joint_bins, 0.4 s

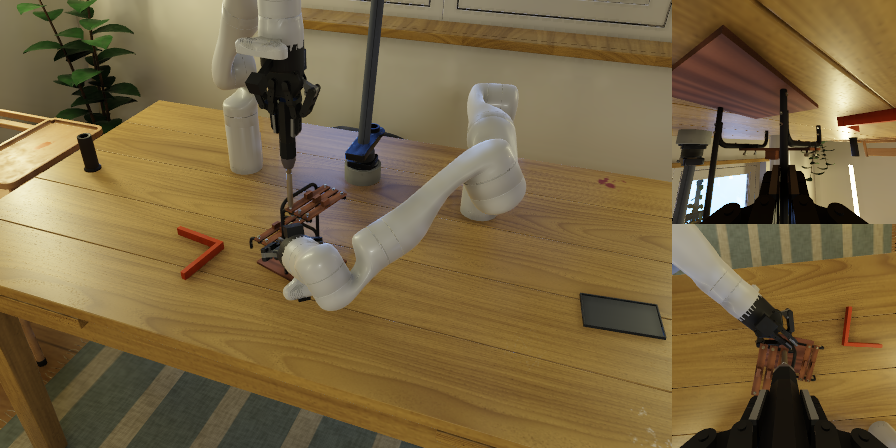R joints 52 32 26 53 -13 98 -37, 469 10 370, 0 0 -100, -10 -100 0, 30. L joints 171 -84 119 58 4 86 -68, 472 -6 96, -69 -59 -42, 64 -76 1, 6. Camera 1344 449 814, -77 -30 -57, -36 93 -1

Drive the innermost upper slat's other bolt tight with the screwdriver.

128 129 128 126 128 129 128 61 128 128 128 128 128 128 128 0
